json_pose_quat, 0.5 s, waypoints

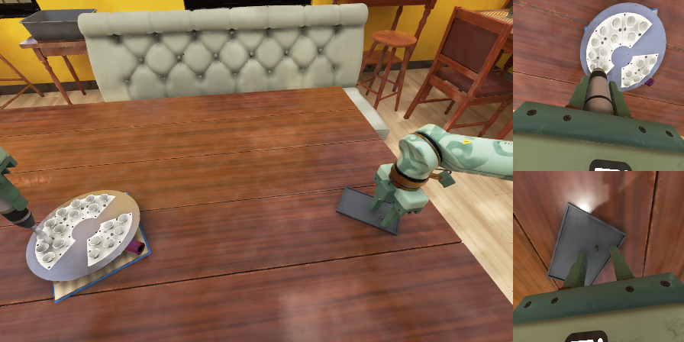R 486 -366 786, 0 5 -100, -100 -7 0, 40. L 511 399 936, 1 0 -100, 1 -100 0, 32. Base. Head -8 46. Camera 177 -11 1301, 69 -10 -72, -14 -99 0
{"right": {"position": [0.486, -0.366, 0.786], "rotation": [0.018, -0.730, 0.683, 0.020], "gripper": 0.040}, "left": {"position": [0.511, 0.399, 0.936], "rotation": [0.001, 1.000, 0.003, 0.003], "gripper": 0.032}, "base": [0.000, 0.000, 0.000], "head": [-0.140, 0.796]}

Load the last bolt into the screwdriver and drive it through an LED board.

{"right": {"position": [0.486, -0.361, 0.787], "gripper": 0.056}, "left": {"position": [0.511, 0.399, 0.937], "gripper": 0.022}}
